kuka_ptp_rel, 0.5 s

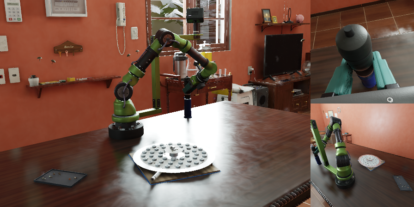R joints -54 35 22 94 13 89 30, -17 432 921, -79 1 -61, 0 100 1, 37. Camera 1256 -786 1228, -77 60 -21, 62 79 -3

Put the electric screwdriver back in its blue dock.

PTP_REL {A1 -0.12, A2 -0.04, A3 -0.08, A4 0.01, A5 -0.12, A6 -0.09, A7 0.25}
GRIP(63.6)
